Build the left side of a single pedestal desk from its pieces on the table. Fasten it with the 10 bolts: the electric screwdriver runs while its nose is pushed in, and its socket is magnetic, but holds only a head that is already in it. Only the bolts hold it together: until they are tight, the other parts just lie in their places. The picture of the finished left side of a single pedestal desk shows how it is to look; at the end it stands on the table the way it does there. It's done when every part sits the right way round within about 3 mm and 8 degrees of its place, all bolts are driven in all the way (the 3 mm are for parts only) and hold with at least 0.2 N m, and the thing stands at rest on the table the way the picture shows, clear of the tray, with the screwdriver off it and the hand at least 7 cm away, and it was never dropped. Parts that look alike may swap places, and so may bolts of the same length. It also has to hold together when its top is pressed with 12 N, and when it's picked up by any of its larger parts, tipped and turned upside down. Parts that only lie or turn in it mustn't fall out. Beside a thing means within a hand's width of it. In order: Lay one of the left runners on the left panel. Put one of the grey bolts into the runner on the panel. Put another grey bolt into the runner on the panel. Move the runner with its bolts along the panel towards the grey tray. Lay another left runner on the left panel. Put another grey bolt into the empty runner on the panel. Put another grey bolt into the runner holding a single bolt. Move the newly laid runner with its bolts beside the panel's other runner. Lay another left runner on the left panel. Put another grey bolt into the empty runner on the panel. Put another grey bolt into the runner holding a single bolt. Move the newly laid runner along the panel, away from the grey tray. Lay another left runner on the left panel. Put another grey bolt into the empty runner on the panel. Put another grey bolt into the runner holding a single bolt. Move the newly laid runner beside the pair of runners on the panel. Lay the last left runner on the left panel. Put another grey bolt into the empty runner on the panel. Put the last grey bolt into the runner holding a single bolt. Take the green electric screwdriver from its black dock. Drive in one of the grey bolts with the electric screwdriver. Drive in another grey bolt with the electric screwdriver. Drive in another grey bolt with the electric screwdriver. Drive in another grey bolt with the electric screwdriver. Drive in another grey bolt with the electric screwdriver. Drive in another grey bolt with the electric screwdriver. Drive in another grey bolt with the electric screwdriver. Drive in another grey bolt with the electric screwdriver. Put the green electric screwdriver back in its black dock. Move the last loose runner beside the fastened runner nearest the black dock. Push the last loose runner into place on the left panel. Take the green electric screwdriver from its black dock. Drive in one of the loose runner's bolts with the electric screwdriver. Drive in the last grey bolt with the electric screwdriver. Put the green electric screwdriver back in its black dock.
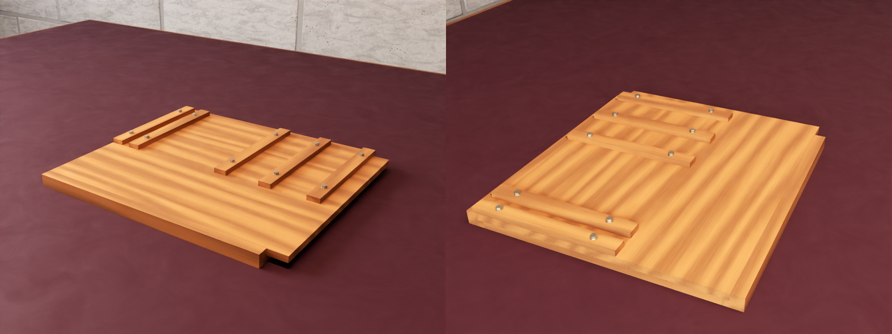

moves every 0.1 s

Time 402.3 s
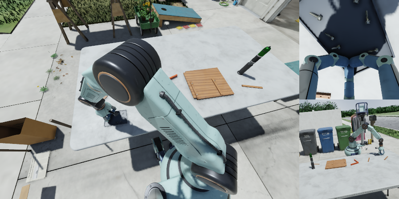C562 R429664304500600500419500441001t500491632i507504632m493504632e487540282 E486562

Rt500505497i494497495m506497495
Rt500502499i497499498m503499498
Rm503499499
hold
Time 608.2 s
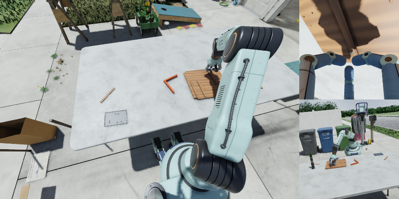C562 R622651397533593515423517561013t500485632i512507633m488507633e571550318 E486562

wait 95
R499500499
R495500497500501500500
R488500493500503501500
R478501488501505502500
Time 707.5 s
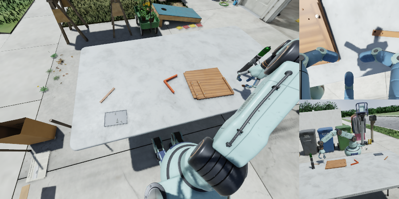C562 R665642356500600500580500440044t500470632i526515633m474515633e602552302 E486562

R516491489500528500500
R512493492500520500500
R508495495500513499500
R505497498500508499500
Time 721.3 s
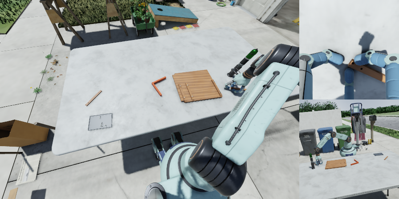C562 R656664358500600500599500486023t500480632i516509631m484510631e601558307 E486562

R500501500t500502499i498499499m502499499
R500501500t500502500
Ri498499500m501499500
Rt500501500m501499500
Rt500501500i498499500m502499500
Rt500502500m502499500
hold
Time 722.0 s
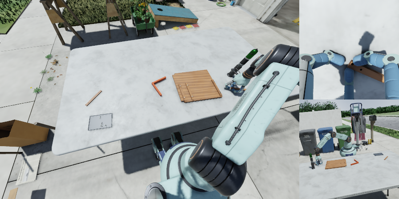C562 R656664358500600500599500486018t500483631i514508631m485508631e601558307 E486562

Ri498499499
Rm502499499
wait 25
R500499500
R500494500
R500486500
R500477499
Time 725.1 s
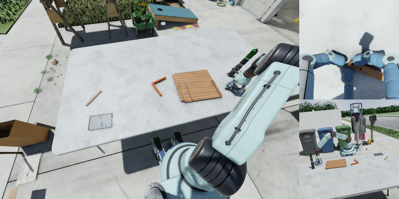C562 R656662358500600500599500486017t500483631i514508631m485508631e600557307 E486562

R500470500
R500465500
R500462501
R500462500
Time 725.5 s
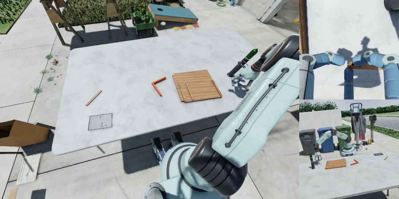C562 R656647358500600501599500486017t500483631i514508631m485508631e598549304 E486562

R500463500
R498463501
R496463504
R492464507
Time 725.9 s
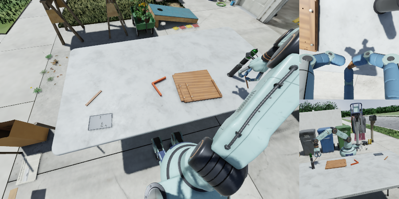C562 R655630359500600500599500486017t500483631i514508631m485508631e595543301 E486562

R488468511500500501500
R485474517504504501500
R484482522509510502500
R483491527514515505500
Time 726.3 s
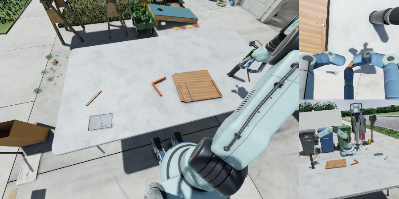C562 R649618366499600507598502479017t500483631i514508631m485508631e591539300 E486562

R482497531517519506500
R481500532519520508500
R481500532519520509500
R482501532519520511500
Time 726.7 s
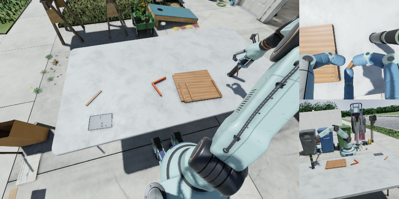C562 R640618381494594534586522454017t500483631i514508631m485508631e587535299 E486562

R482501532519519512500
R482501532519518514500
R482501531519517515500
R482501531518516516500
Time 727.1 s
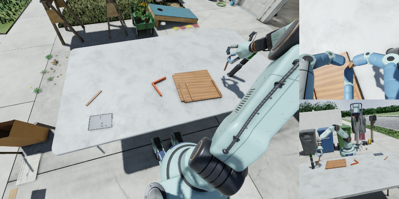C562 R632617396490579560564552443017t500484631i514508631m485508631e584534299 E486562

R482501532518515517500
R482502532518514518500
R482503531517513519500t500501499i497499499m503499499
R483502531518512520500
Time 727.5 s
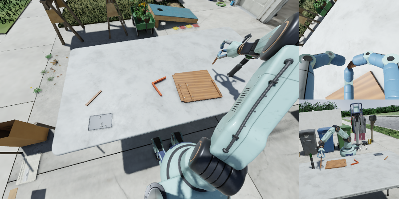C562 R624617411486558580534579449016t500484631i514507631m485508631e583538303 E486562

R483502530517510520500t500501500
R486502525514508517500
R490502518510506512500
R496501509506503507500
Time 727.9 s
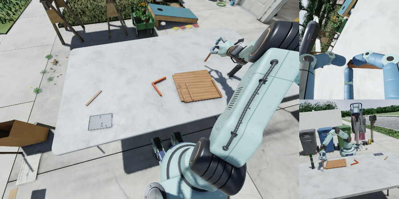C562 R617617422486537592507593464015t500485631i514507631m486507631e583544308 E486562

hold
R500500500
hold
hold
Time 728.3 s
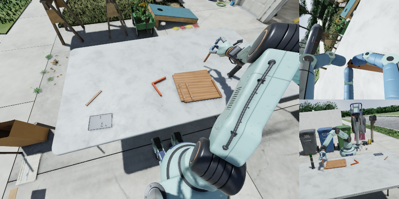C562 R617617423485535593505594466015t500485631i514507631m486507631e583545309 E486562

hold
hold
hold
B500502500
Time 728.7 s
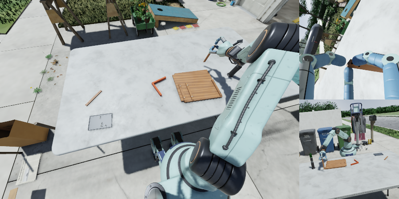C562 R617617423485535593505594466015t500485631i514507631m486507631e583545309 E486562

B500508500
R499500500 B500516500
B500523500
B501528500
